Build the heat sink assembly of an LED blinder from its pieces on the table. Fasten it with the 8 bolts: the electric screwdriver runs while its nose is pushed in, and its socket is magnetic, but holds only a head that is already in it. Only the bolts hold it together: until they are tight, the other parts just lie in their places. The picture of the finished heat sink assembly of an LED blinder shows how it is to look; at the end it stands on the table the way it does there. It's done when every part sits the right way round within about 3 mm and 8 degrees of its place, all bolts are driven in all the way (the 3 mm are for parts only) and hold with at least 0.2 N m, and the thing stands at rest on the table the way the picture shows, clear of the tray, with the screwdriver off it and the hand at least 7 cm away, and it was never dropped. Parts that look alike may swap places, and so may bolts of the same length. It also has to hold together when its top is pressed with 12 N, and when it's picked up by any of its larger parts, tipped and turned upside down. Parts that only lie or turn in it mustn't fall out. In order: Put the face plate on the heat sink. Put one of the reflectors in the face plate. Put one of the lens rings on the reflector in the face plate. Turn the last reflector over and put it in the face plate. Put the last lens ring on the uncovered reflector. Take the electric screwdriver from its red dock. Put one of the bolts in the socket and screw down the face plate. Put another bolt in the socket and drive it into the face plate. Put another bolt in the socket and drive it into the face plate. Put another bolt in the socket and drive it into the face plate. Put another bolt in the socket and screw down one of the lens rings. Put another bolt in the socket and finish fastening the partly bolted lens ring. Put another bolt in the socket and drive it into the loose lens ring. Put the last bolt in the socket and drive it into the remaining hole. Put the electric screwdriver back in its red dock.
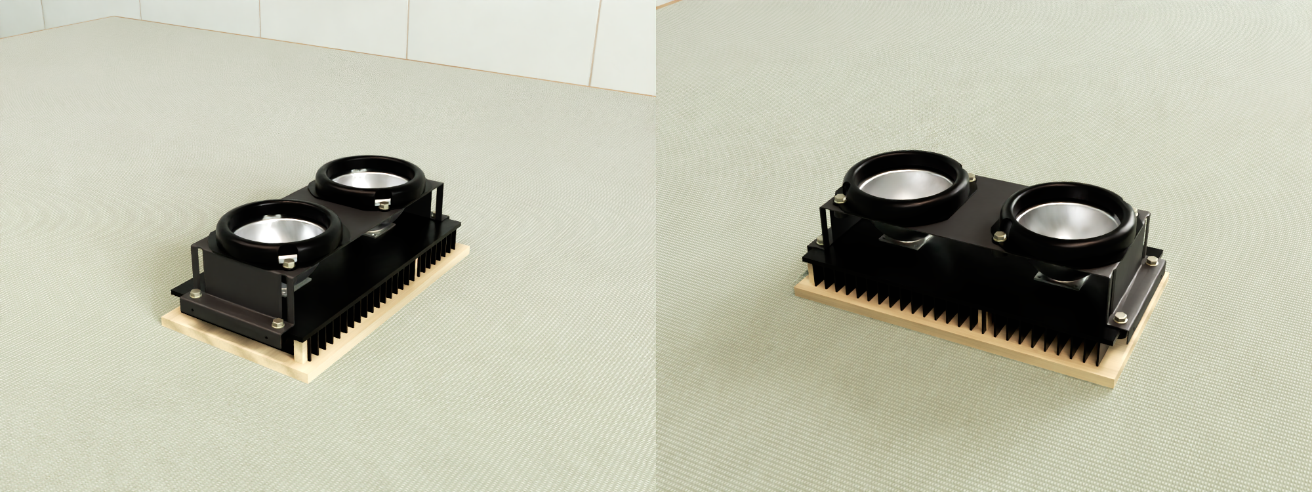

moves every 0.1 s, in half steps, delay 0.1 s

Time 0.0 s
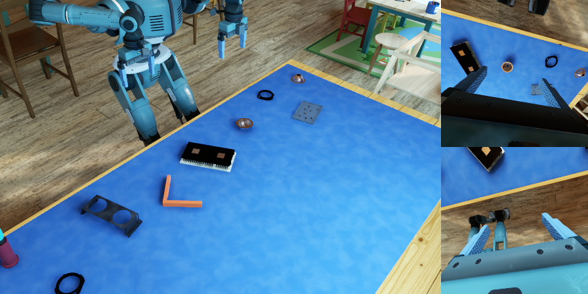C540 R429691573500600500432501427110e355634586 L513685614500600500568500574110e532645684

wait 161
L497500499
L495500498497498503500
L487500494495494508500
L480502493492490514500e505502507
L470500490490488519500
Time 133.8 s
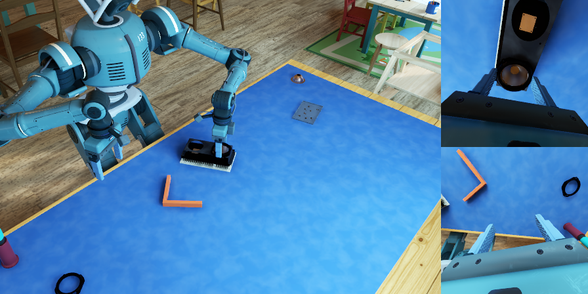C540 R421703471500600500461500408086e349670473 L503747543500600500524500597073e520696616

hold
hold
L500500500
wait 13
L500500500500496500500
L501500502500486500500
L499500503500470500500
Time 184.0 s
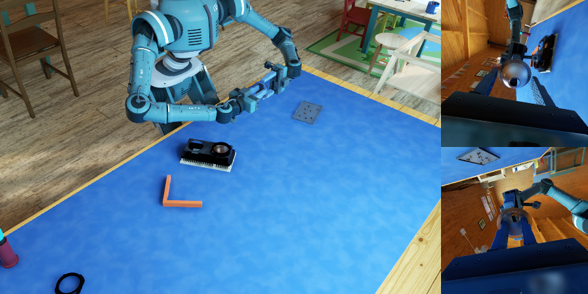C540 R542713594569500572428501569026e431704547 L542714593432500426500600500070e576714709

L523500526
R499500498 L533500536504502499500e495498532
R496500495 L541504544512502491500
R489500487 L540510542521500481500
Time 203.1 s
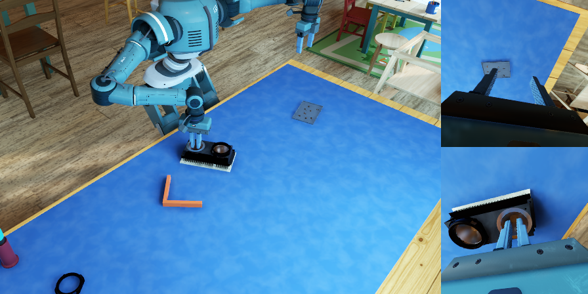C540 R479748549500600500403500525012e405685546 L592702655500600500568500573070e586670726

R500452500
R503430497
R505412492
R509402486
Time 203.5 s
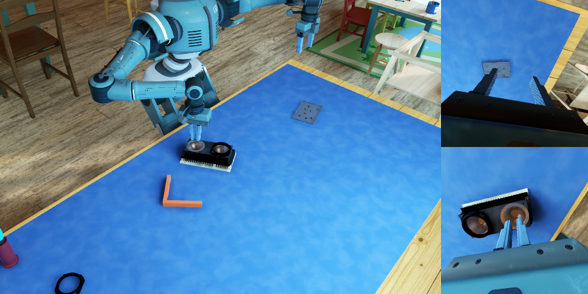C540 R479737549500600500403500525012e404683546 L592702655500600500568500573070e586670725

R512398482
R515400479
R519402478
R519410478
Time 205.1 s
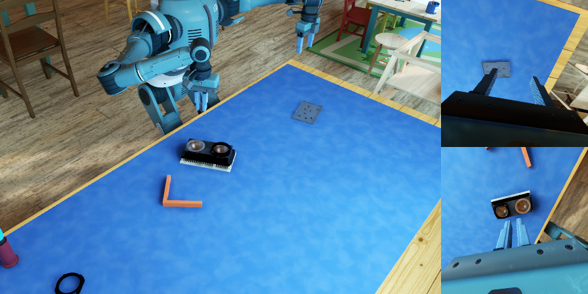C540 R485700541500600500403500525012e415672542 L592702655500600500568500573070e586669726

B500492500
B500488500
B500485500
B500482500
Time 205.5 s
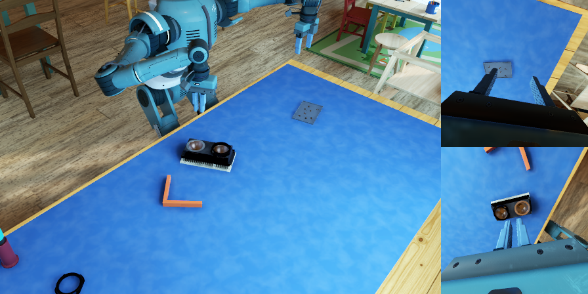C540 R483700539500600500403500525012e413672540 L590702652500600499568500573070e584669724

B500479499
B500475499
B500472500
B500470500
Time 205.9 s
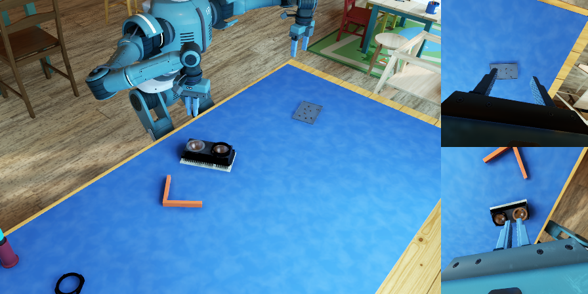C540 R477700532500600500403500525012e407672533 L584702646500600499568500573070e578669717

B500469500
B500467499
B501464500
B501462500
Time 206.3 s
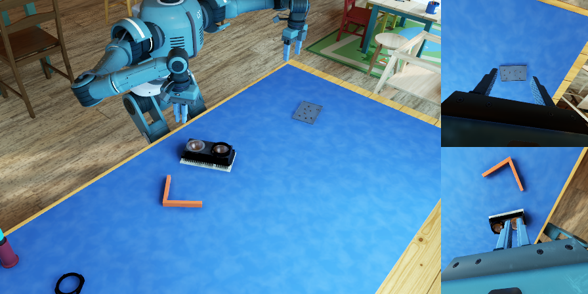C540 R469700524500600500403500525012e398672524 L576702638500600500568500573070e569669707

B500461500
B500461499
B500460499
B500460499
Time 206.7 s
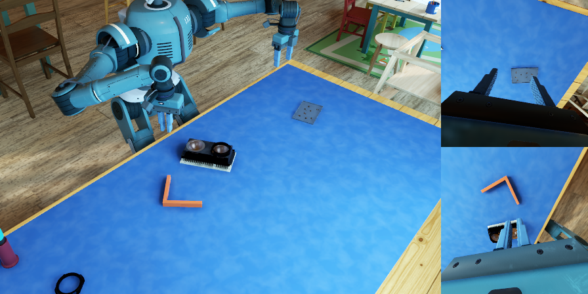C540 R457700511500600500403500525012e387672512 L564702624500600500568500573070e558669695

B500459500
B500460500
B500460500
B500461499
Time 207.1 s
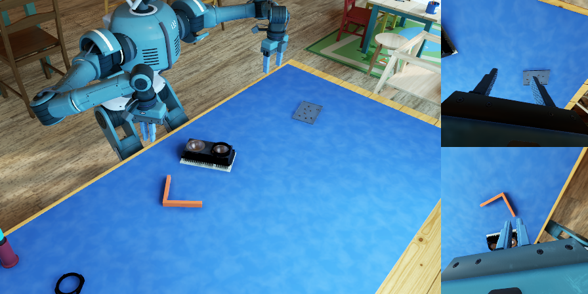C540 R445700498500600500403500525012e375672500 L552702611500600500568500573070e546669683

B500462499
B500464499
B501466500
B501468500
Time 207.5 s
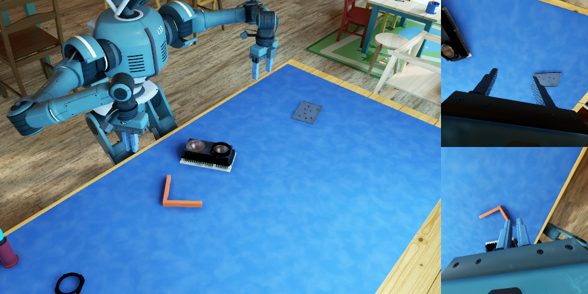C540 R433700486500600500403500525012e364672488 L541702599500600500569500573070e535669671

B500470500
B500472499
B500475500
B500478500
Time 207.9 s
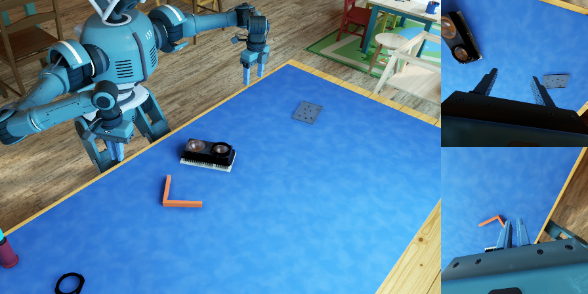C540 R425700477500600500403500525012e355672479 L532702590500600500569500573070e527669661

B500481500
B500484499
B500487500
B500491500
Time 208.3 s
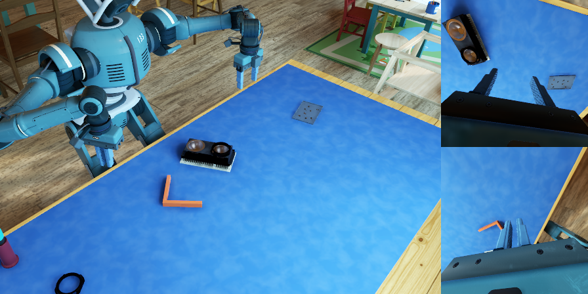C540 R419700471500600500403500525012e349672473 L526702584500600500569500573070e521669655

B500494500
hold
hold
hold
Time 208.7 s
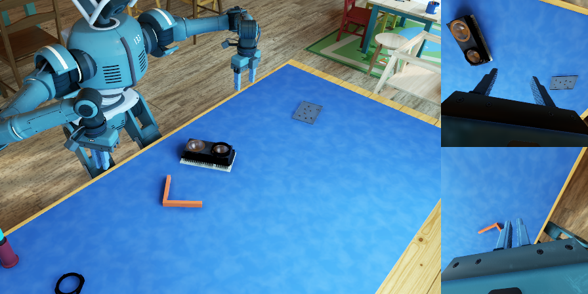C540 R417700469500600500403500525012e347672471 L524702582500600500569500573070e519669653

hold
hold
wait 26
R499502496500500500540
R496506489500500500540
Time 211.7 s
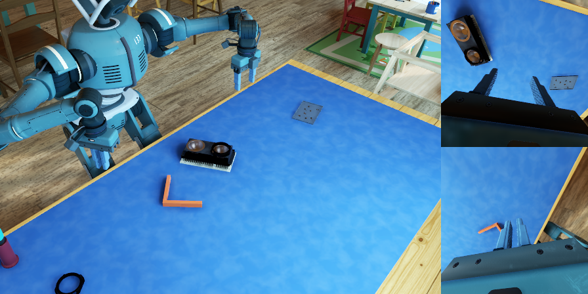C540 R417700469500600500403500525012e347672471 L525702582500600500569500573070e519669653

R490514474500500500540e484494504
R483524455500498500540
R476534437500498500540
R471544423500498500540
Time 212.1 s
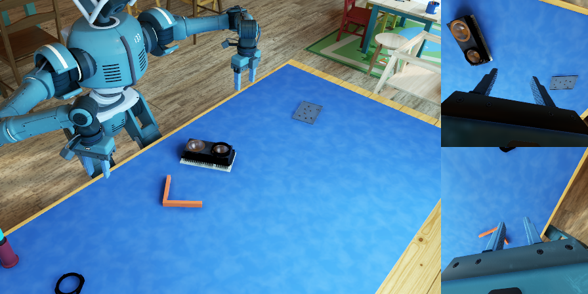C540 R415702464500600500403500525039e344671471 L525702582500600500569500573070e519669653

R468548416500496500540
R466552417500496500533
R467556419
R468558418497498499500
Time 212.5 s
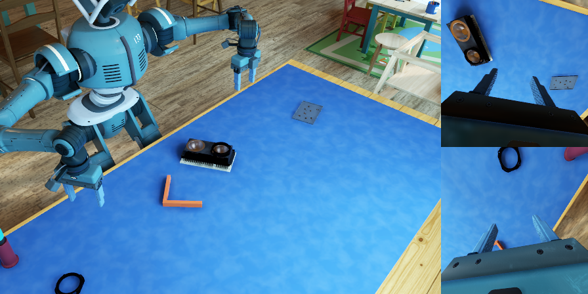C540 R407714445500600501403500522079e340674473 L525702582500600500569500573070e519669653

R469560420497496499500
R470560422
R470562422498498501500
R471566423498498501500
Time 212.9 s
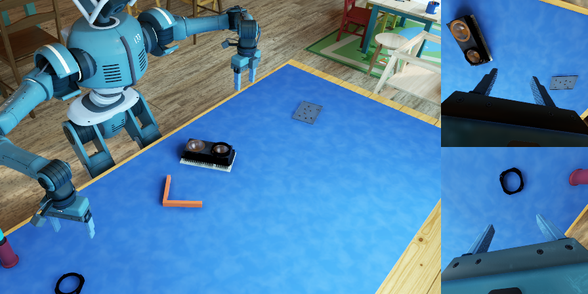C540 R401726428501600500402500521090e340677473 L525702582500600500569500573070e519669653

R473570431
R478572442500498500500
R483570455
R492562473
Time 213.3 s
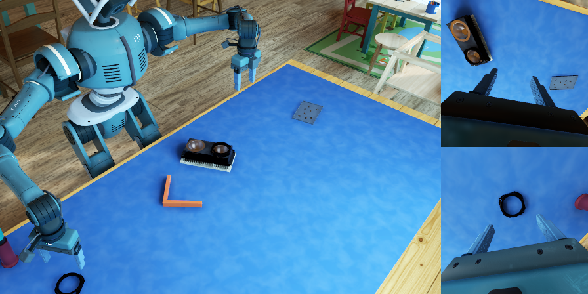C540 R395741414500600501402500519090e346681472 L525702582500600500569500573070e519669653

R499548487497498499500
R502528495
R504516499
hold
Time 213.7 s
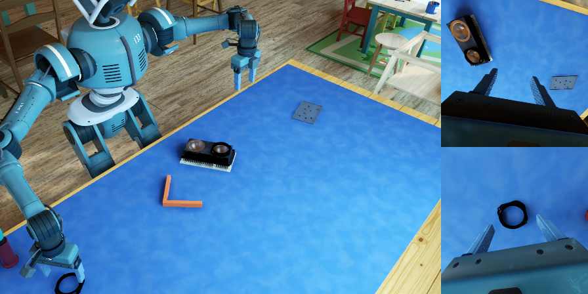C540 R394750412500600500402500518090e350684471 L525702582500600500569500573070e519669653

hold
hold
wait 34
R500502500
R500508500500498500500
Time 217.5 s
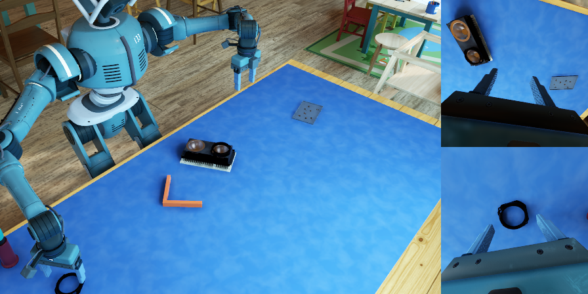C540 R395750412500600500402501518090e350685471 L525702582500600500569500573070e519669653

R503516501500494500500
R504524500500492500500
R504530500500492500500
R503534501
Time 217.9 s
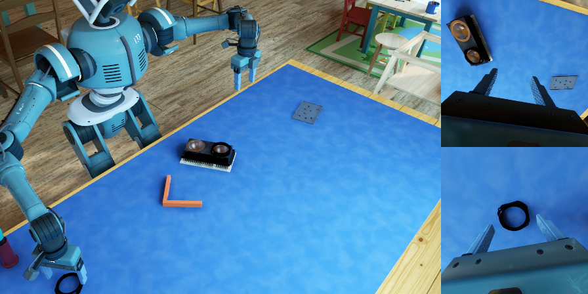C540 R395752412501600500401501516090e351686471 L525702582500600500569500573070e519669653

R502530499
R500522500
R500512500
hold
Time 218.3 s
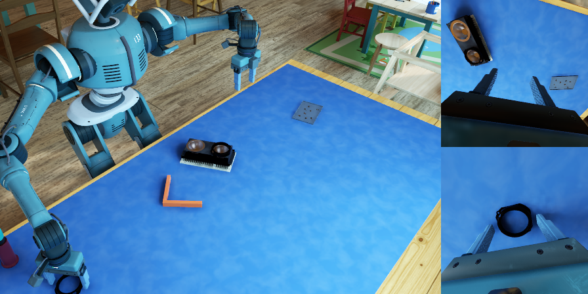C540 R395759412500600500401500513090e353688472 L525702582500600500569500573070e519669653

hold
R500500500
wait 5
R500500500500500500460
R500500500500500500460
R500500500500500500460
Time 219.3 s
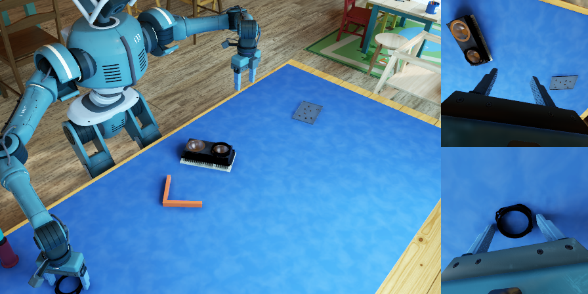C540 R395760412501600500401501513085e353689472 L525702582500600500569500573070e519669653

R500500500500500500460
R500500500500500500490
R500500500500500500490
R500500500500500500490
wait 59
R500494500
R500486500
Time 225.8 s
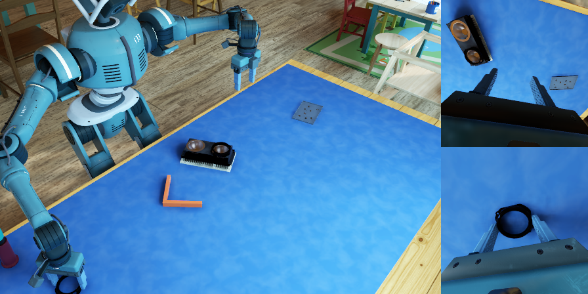C540 R395760412501600500401501513072e353689472 L525702582500600500569500573070e519669653

R502468499
R504454505500498500500
R514442525501492502500
R529440547501486502500
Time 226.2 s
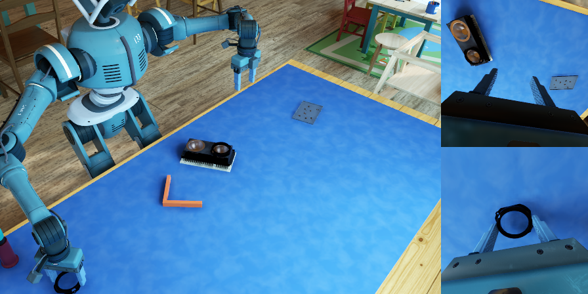C540 R396754412501600499401501513072e351686471 L525702582500600500569500573070e519669653

R540448566502480499500
R548460574502478499500
R550470579502476499500
R549476582502476499500
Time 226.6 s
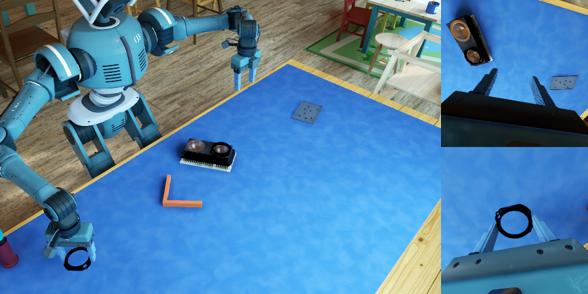C540 R404743424500600499400500500072e346683472 L525702582500600500569500573070e519669653

R549480584502474499500
R552482585500474500500
R554484584500476500500e517494494
R551488583502476499500
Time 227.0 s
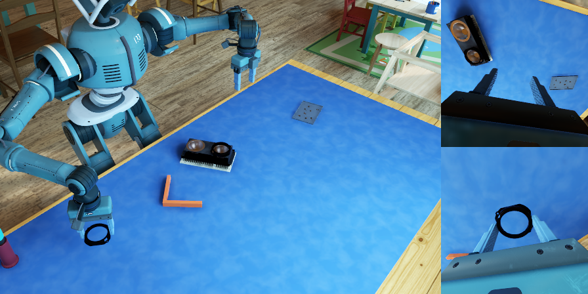C540 R414738442500600499402500481072e345682472 L525702582500600500569500573070e519669653

R548488580503474501500
R548488580503474501500
R550488579500474500500
R551488581500476500500
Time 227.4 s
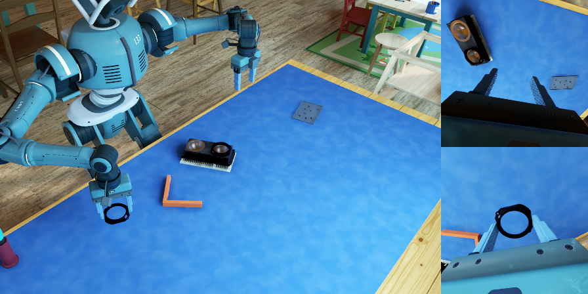C540 R425736459500600500407500464072e351682471 L525702582500600500569500573070e519669653

R549490582500476500500
R549490584502474499500
R549492584502474499500
R551494583500474500500
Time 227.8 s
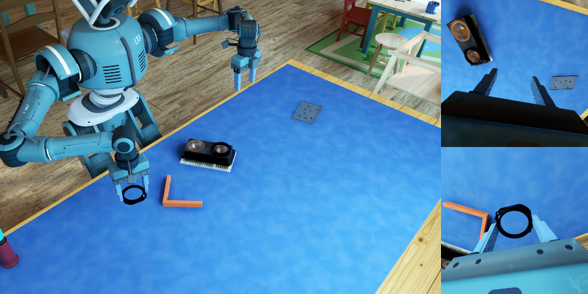C540 R434734474500600500414500449072e361683469 L525702582500600500569500573070e519669653

R551496583500474500500
R552498585502476499500
R550498586502476499500
R548498586500474500500
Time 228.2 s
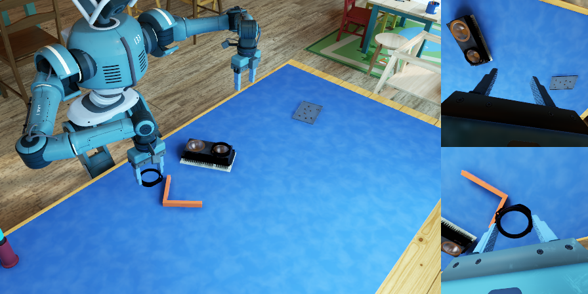C540 R446732494500600500426500432072e375685470 L525702582500600500569500573070e519669653

R548498585500474500500
R549500584500474500500
R551500583502476499500
R553500582502476499500
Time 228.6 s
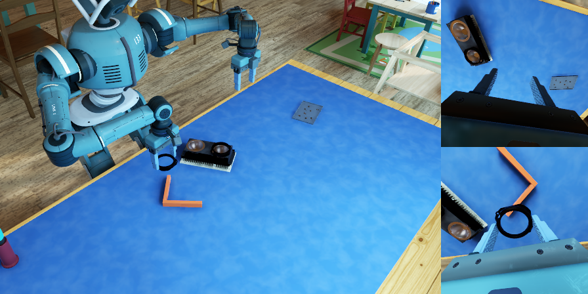C540 R456732512500600500440500420072e392687474 L525702582500600500569500573070e519669653

R552502585499474498500
R551504588499474498500
R550508586500474500500
R550512579502476499500
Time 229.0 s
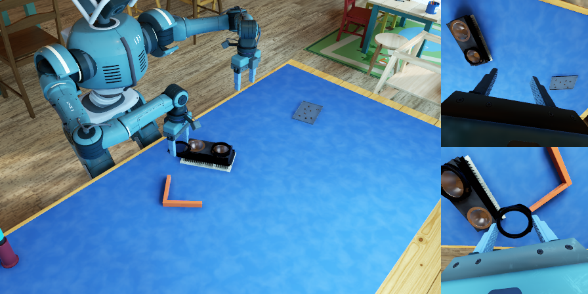C540 R467733529500600500456500410072e409687483 L525702582500600500569500573070e519669653

R546520575502476499500
R539526568499478498500
R528534549499486498500
R515536528502492499500
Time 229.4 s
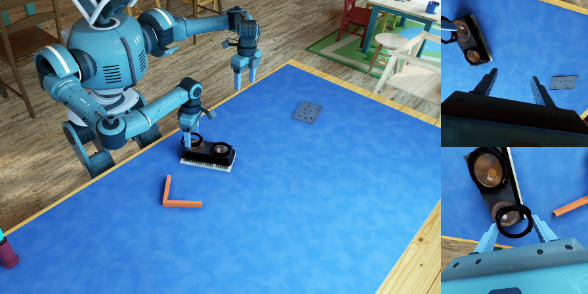C540 R477737545500600500472500404072e422688495 L525702582500600500569500573070e519669653

R506530510
R501518504
R500508500
hold
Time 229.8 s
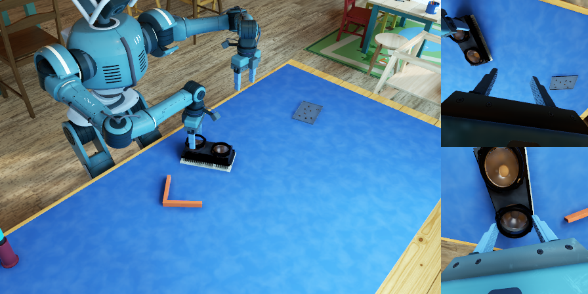C540 R479743549500600501476501403072e424691498 L525702582500600500569500573070e519669653

hold
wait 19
R500502500
R500506500
R502510499498500501500
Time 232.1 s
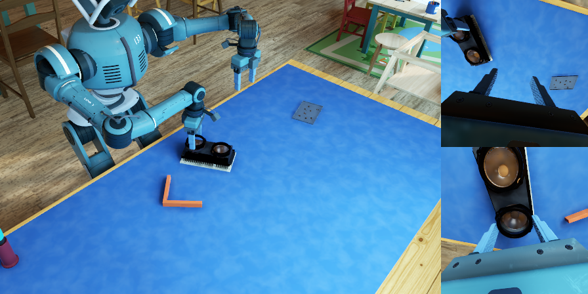C540 R479743549500600501476501403072e424691498 L525702582500600500569500573070e519669653

R502512499
R500512500
hold
hold
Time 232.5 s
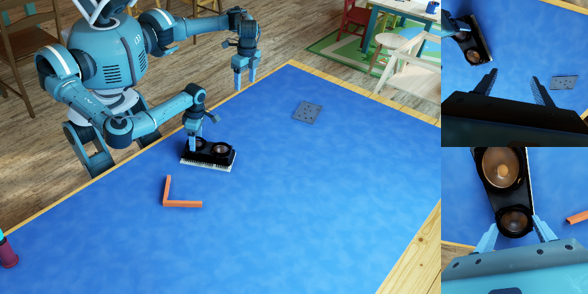C540 R479745549500600500476500403072e424692499 L525702582500600500569500573070e519669653

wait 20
R500502500
R500506500 L500504500
R500508500 L500508500
R500506500 L500508500
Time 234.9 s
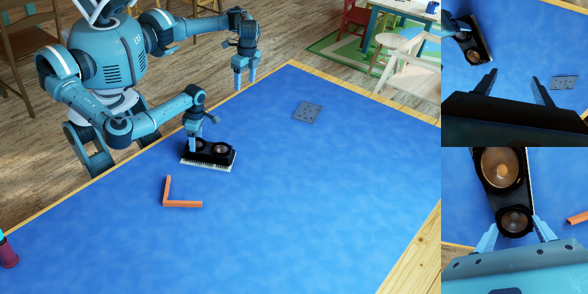C540 R479746549500600500476500403072e424692499 L525702582500600500569500573070e519669653

hold
hold
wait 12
R500500500500500500514
R500500500500500500512
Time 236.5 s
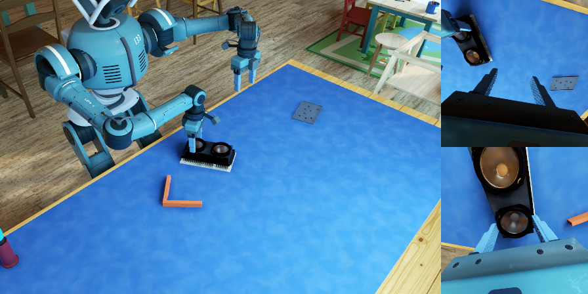C540 R479747549500600500476500403072e424692499 L525703582500600500569500573070e519670653

hold
hold
hold
R500500500
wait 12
R500500500500502500500
R500500500500508500500
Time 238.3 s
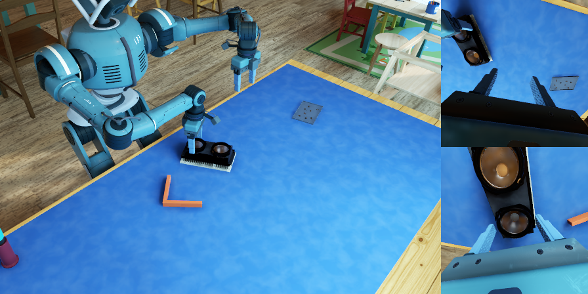C540 R479747549500600500476500403084e424692499 L525703582500600500569500573070e519670653

R500500500500516500500
R499500498500530500500
R499500498500542500500
R499498498500550500500
